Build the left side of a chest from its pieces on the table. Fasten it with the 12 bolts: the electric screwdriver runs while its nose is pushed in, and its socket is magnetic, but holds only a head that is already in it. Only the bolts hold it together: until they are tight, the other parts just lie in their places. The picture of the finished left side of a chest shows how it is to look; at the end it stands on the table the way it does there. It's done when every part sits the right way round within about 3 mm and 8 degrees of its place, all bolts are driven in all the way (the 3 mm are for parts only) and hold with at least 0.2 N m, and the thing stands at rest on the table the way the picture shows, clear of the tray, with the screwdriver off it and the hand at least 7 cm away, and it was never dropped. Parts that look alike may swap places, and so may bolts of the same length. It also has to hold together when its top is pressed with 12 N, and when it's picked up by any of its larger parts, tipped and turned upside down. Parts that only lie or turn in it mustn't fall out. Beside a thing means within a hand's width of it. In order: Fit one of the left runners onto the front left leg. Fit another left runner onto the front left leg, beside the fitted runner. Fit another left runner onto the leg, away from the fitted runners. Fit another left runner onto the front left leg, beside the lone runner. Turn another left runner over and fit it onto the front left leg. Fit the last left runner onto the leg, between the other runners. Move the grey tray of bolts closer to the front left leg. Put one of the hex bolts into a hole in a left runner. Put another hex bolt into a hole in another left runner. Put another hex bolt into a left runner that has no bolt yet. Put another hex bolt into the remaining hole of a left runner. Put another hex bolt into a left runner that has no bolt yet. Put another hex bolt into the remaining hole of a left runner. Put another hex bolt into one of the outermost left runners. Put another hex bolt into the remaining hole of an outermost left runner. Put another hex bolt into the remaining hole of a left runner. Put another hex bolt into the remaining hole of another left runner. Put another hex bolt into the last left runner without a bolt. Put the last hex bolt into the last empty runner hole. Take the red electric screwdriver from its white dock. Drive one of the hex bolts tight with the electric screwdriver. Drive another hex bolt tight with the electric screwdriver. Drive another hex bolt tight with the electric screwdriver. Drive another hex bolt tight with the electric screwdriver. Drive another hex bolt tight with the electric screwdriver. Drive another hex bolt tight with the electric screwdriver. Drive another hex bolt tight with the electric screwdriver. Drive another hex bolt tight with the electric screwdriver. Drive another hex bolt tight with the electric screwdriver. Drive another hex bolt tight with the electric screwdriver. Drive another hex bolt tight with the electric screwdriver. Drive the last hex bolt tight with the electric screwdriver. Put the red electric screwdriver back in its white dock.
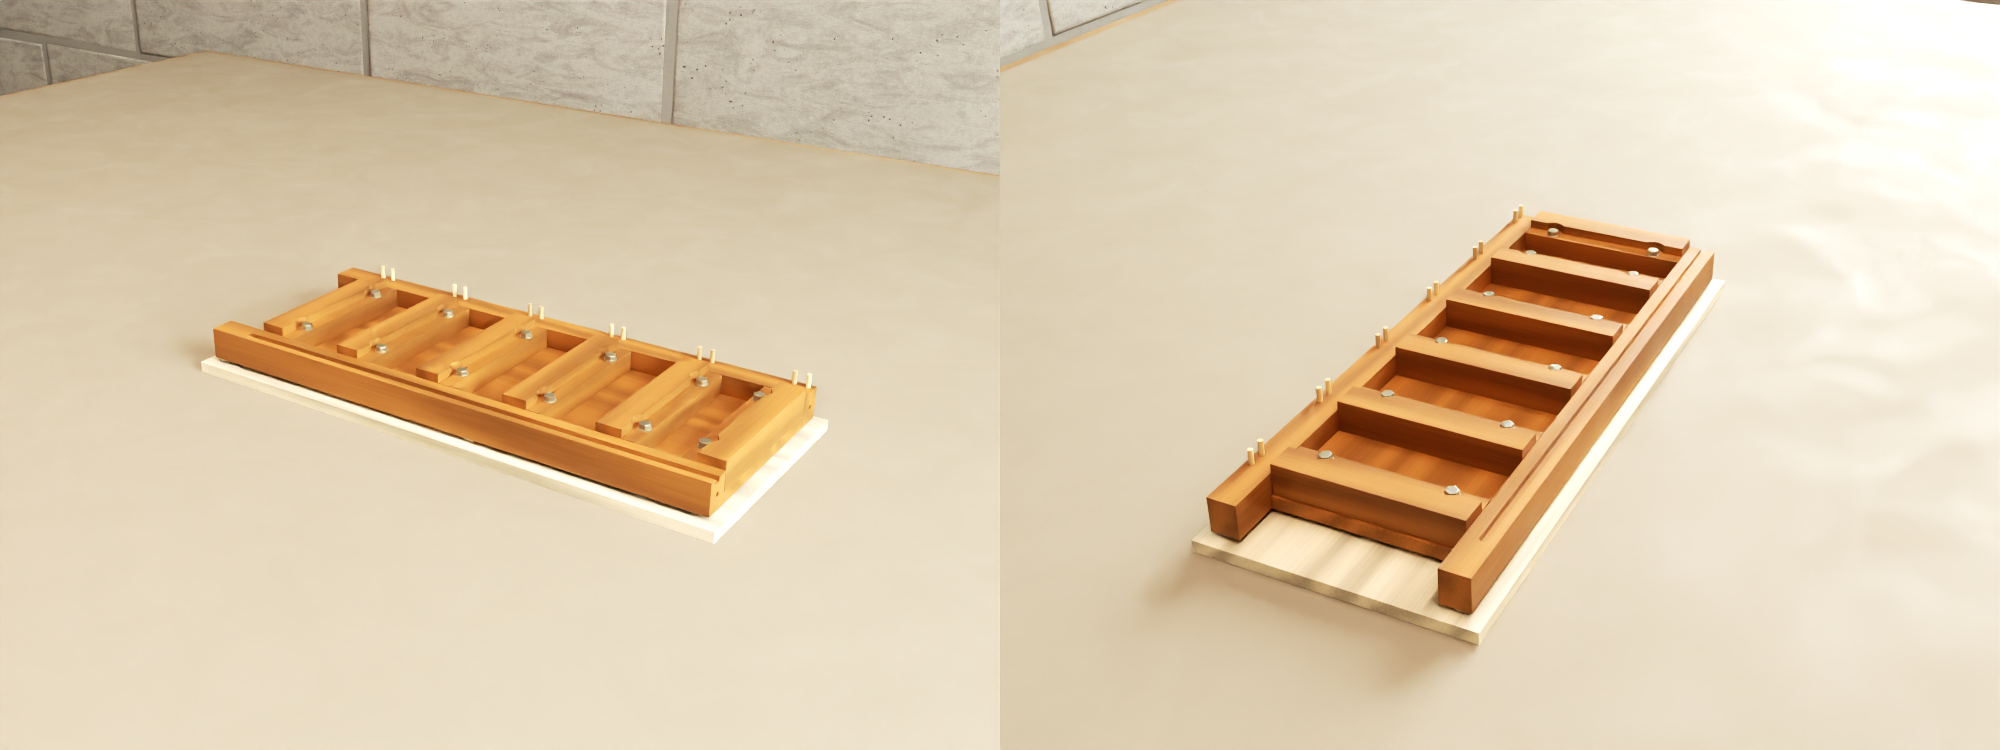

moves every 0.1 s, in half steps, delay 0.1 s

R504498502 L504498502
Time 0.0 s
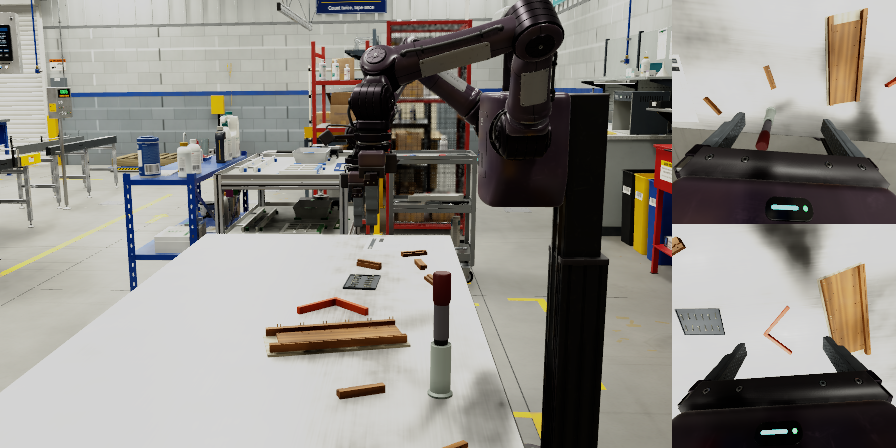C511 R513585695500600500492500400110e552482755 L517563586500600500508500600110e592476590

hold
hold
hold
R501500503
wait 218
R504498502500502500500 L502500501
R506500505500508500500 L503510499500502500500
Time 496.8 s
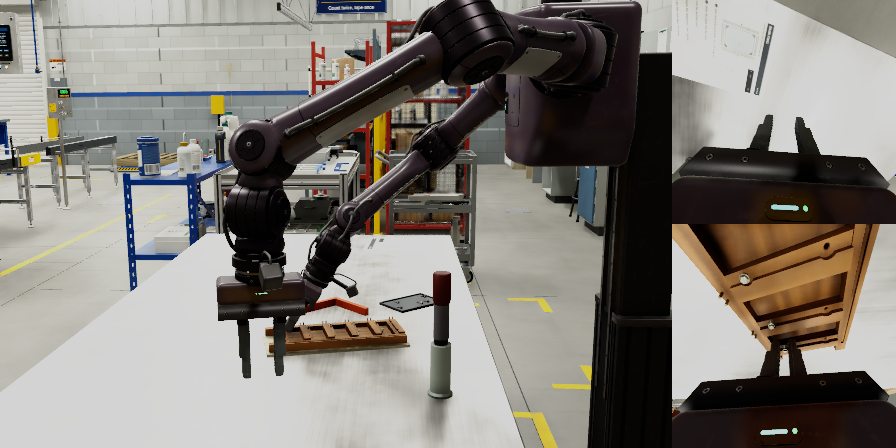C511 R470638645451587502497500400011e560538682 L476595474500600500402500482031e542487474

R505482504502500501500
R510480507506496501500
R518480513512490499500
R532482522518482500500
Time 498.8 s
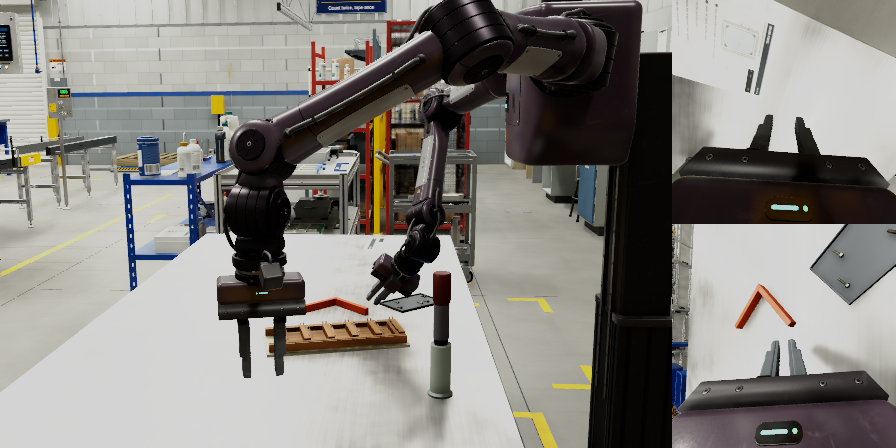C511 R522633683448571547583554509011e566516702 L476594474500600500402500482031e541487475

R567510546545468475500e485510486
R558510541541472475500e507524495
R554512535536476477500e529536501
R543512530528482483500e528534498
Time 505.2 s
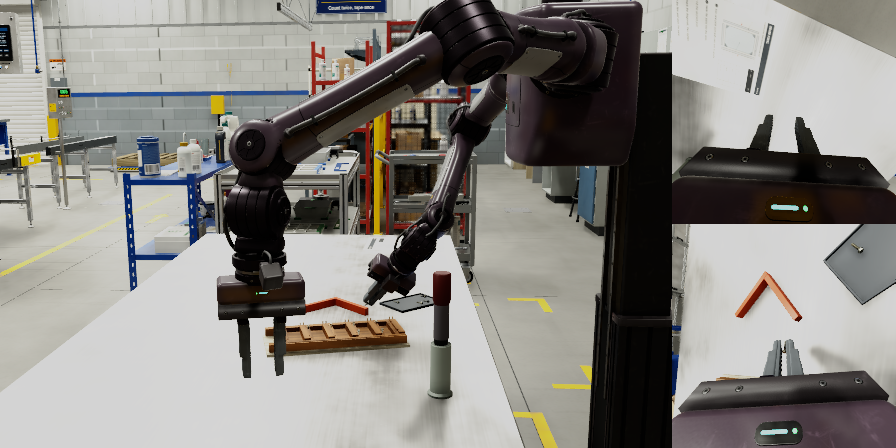C511 R516632677447576538584554508006e584526705 L476594474500600500402500482031e541487475

R433490423448536510500
R435492424447536508500e484538470
R434494426448538506500
R433494423449538504500
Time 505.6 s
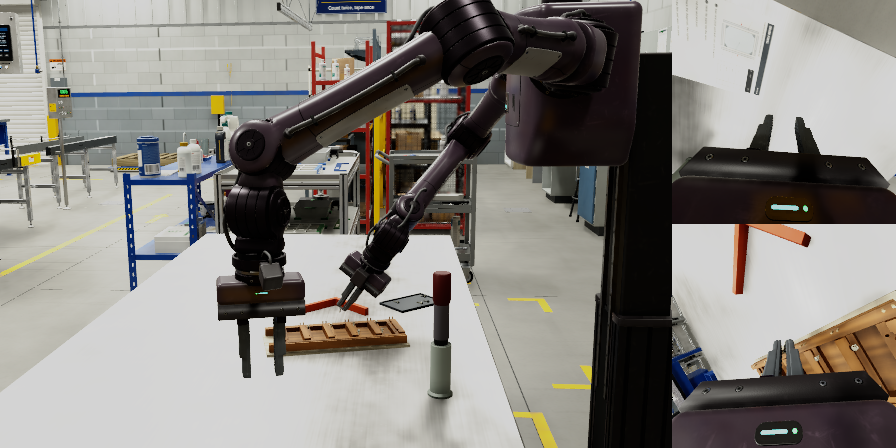C511 R500631660449583521574555463006e583533700 L476594474500600500402500482031e541487474

R433494423450540502500
R435496424451540500500
R440500431453536500500
R448502439461530499500
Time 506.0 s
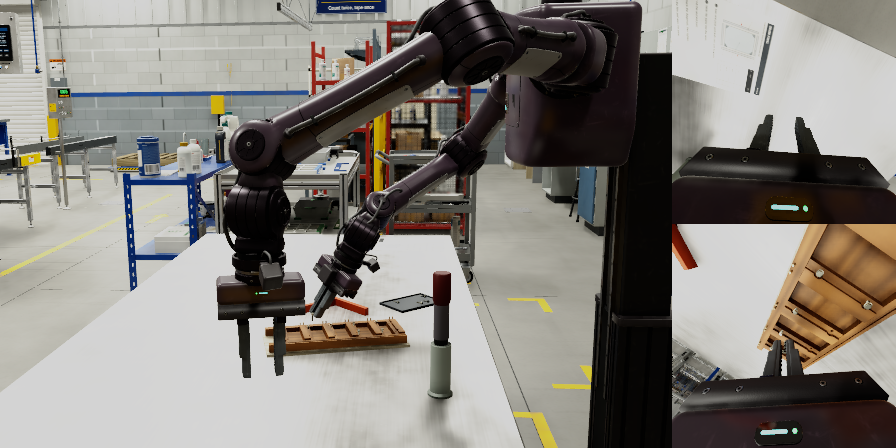C511 R484630643451587504556535425006e578544689 L476594474500600500402500482031e542487474

R458506453470524499500
R468508469477518498500
R482508482487510500500
R493506492496506500500
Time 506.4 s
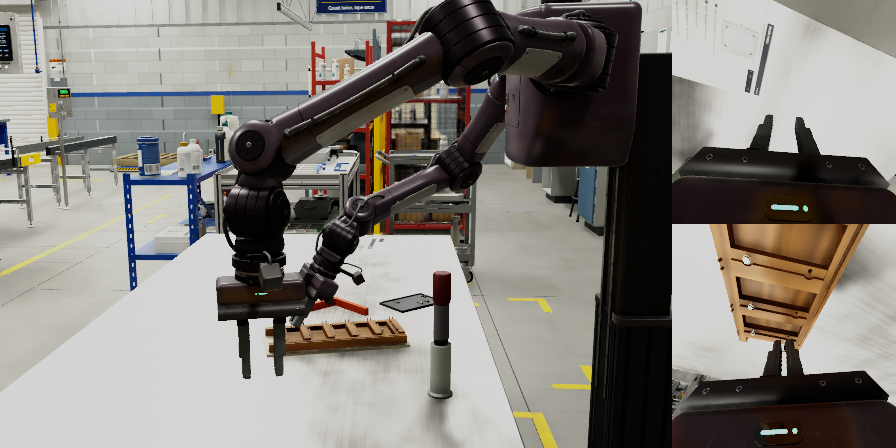C511 R474632632452587491540513409006e573550678 L476595474500600500402500482031e542487474

R498504499498502499500
hold
hold
R504498502
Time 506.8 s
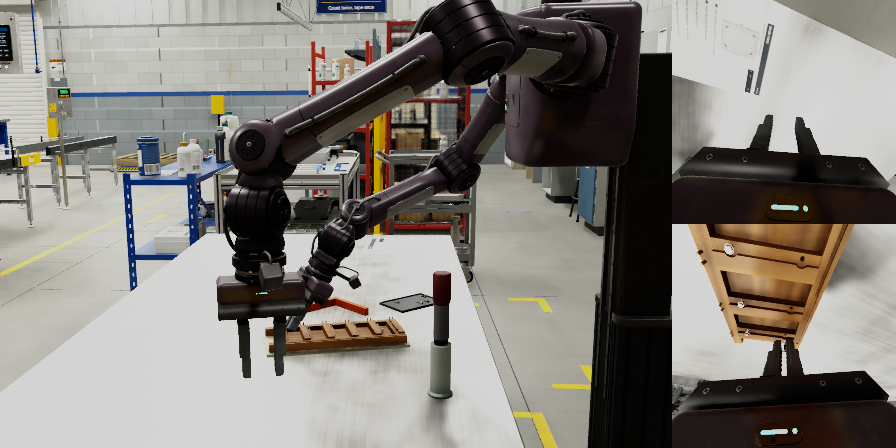C511 R473633631452587490537510408006e572550676 L476594474500600500402500482031e542487474

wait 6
R502500501
R502504501
R504508502
R503510504
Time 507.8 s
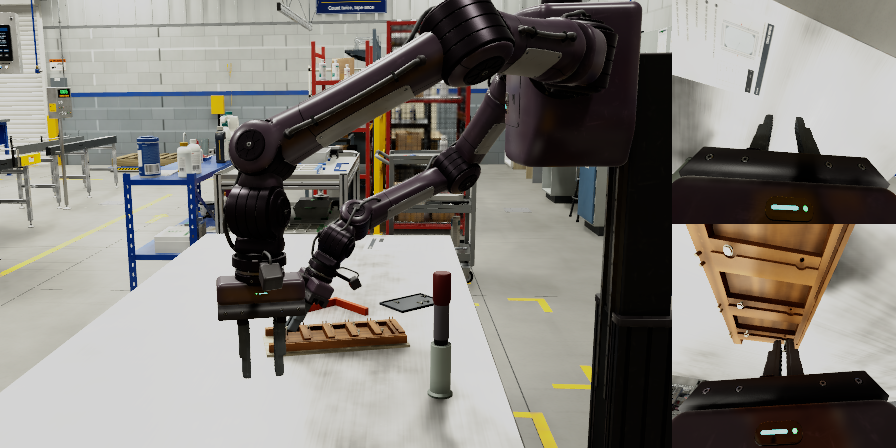C511 R473634631452587490538510408006e572550676 L476594474500600500402500482031e542487474

R503510504
R501508503
R501504503
R501502503
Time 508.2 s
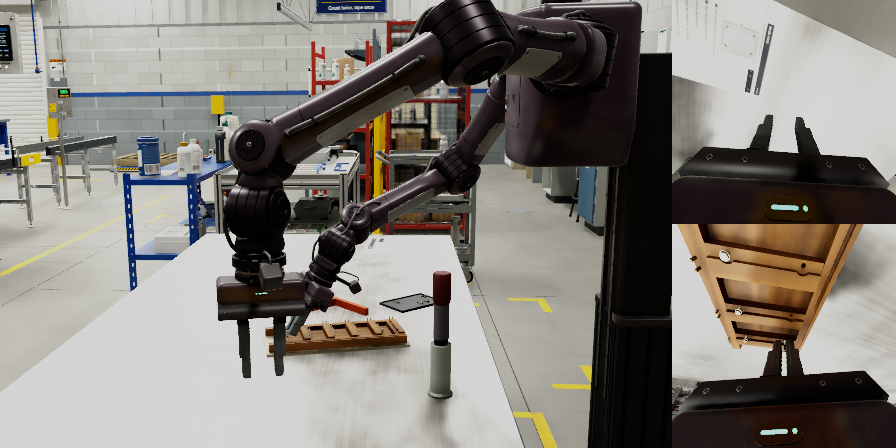C511 R473636631452587490538511408006e572551675 L476594474500600500402500482031e542487474

hold
R502500501
hold
R503498499
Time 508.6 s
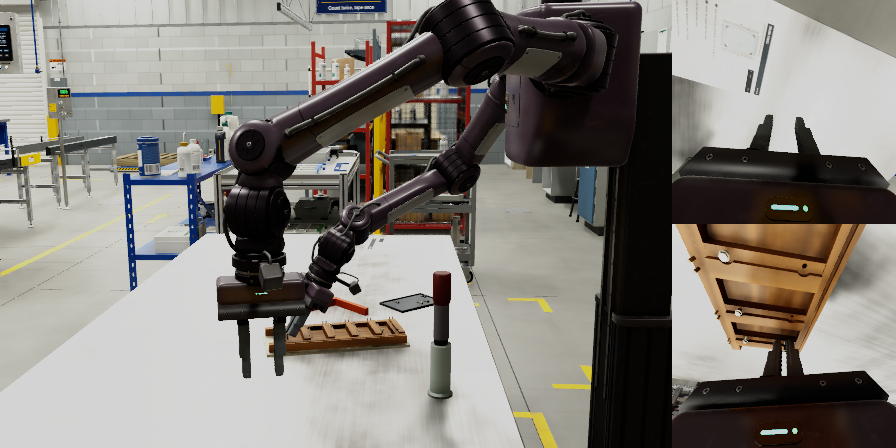C511 R473636631452587490538511408006e571551675 L476594474500600500402500482031e542487474

hold
R504500502
hold
hold
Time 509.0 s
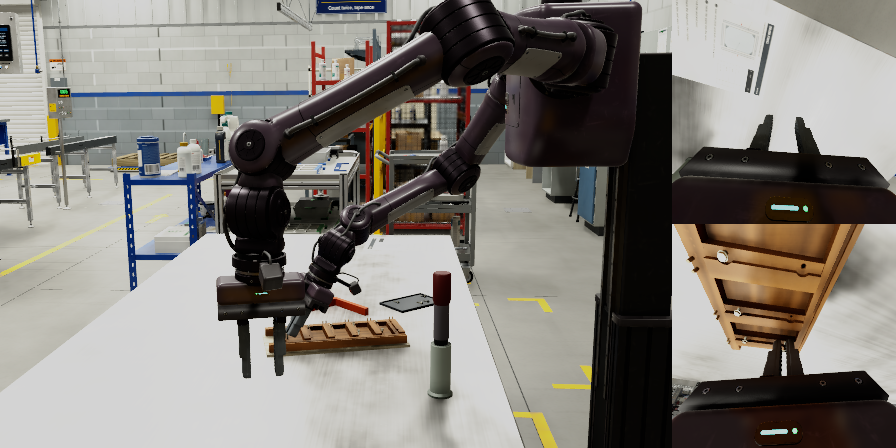C511 R473637631452587490538510408006e572551675 L476594474500600500402500482031e542487474

hold
hold
hold
R502500501
R501504503
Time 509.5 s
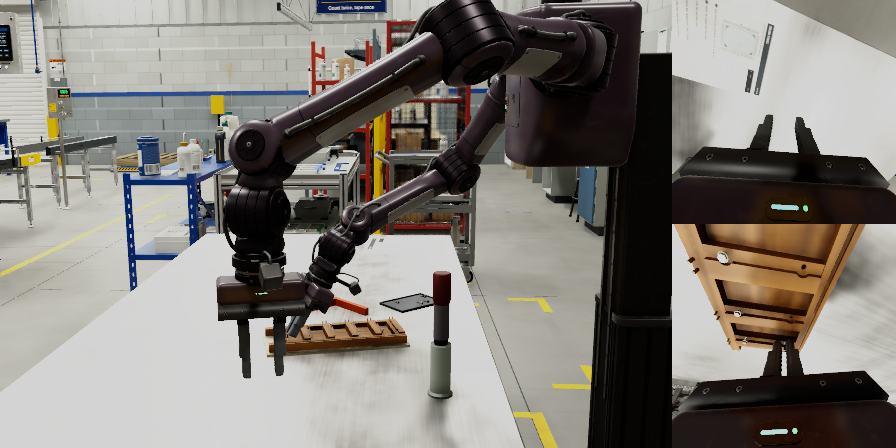C511 R473637631452587490538511408006e572551675 L476595474500600500402500482031e542487474

R502506501
R502506501
R504504502500500500514
R504502502499500502506
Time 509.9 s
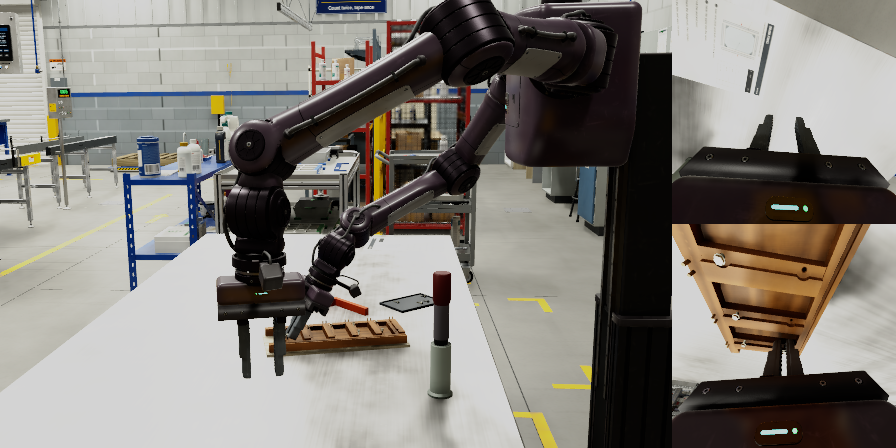C511 R473638631452587490538510408006e571551674 L476595474500600500402500482031e542487474

Re492494498
R502498501500500500500
hold
hold
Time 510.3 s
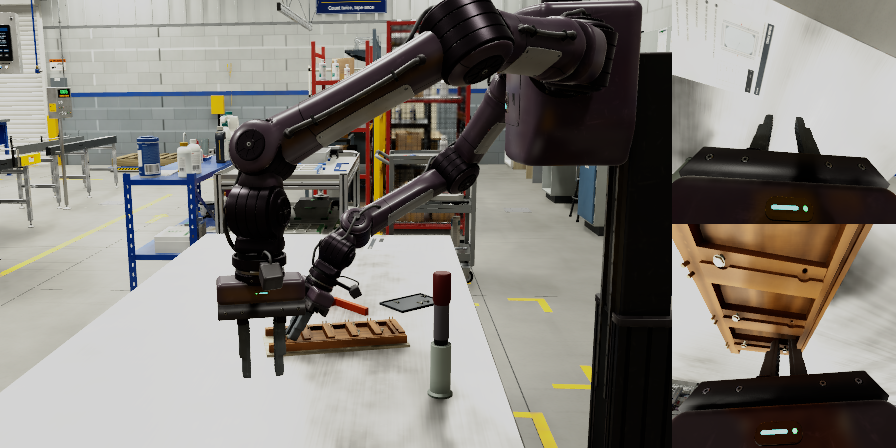C511 R473638631452587490538511408012e571550674 L476594474500600500402500482031e542487474

hold
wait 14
R501496503
R503494504
R504488502
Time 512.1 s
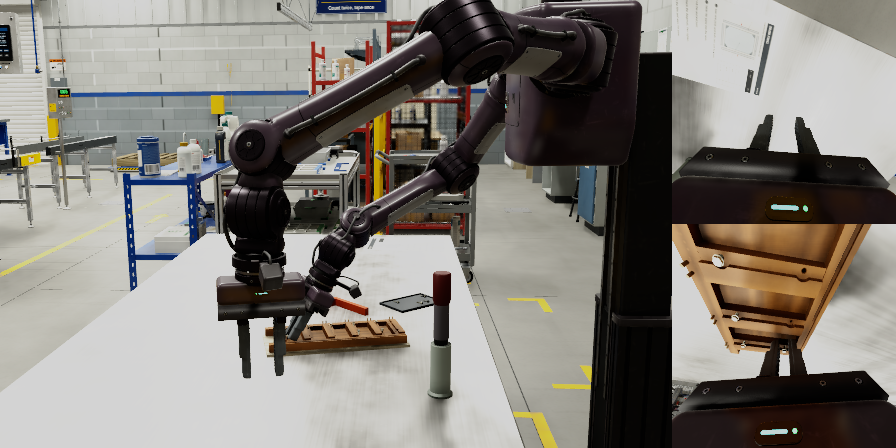C511 R473638631452587490538510408012e571550674 L476595474500600500402500482031e542487474

R504484502
R507482508504498500500
R513482515509494500500
R524484527515488501500
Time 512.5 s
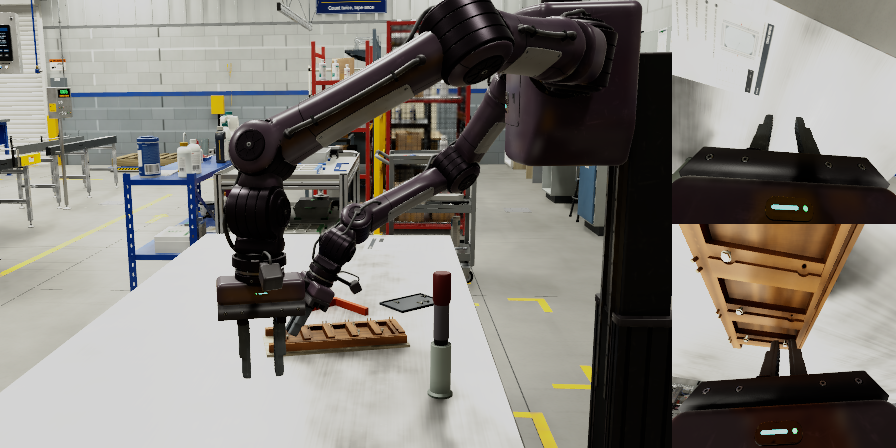C511 R473636631452587490538511408012e572550676 L476595474500600500402500482031e542487474

R536484540521482502500
R549488555531474500500
R558492568540468500500
R563496575545464500500
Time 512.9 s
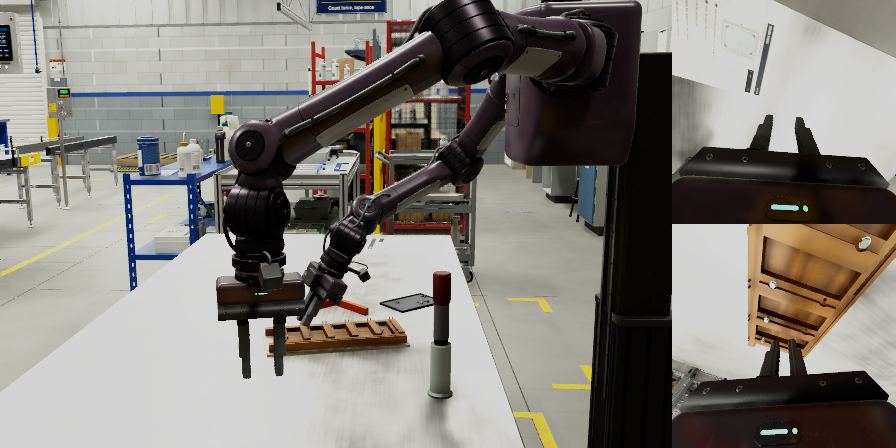C511 R479632638452588498548524415012e576546685 L476595474500600500402500482031e542487474

R569496578546464498500
R569498578547464494500
R570502581548464492500
R570504581549464491500
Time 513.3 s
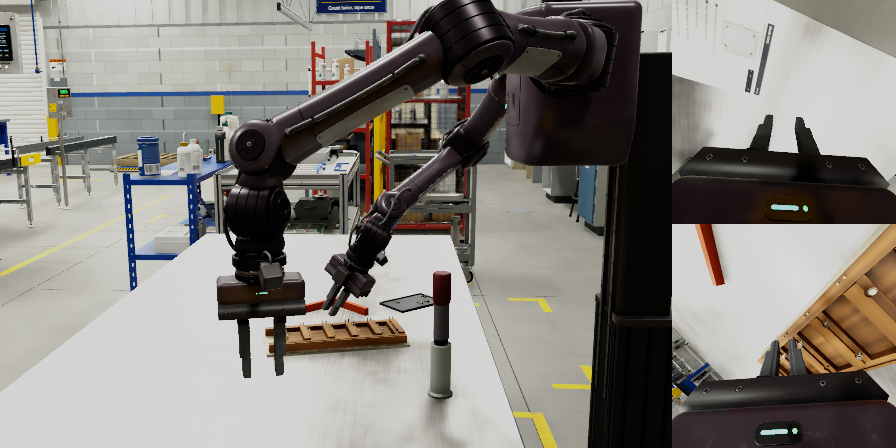C511 R496631657452586517571549449012e581537696 L476594474500600500402500482031e541487474

R569506578548464488500
R567504577546466487500
R569504578547466485500
R571506579548468483500e495470515
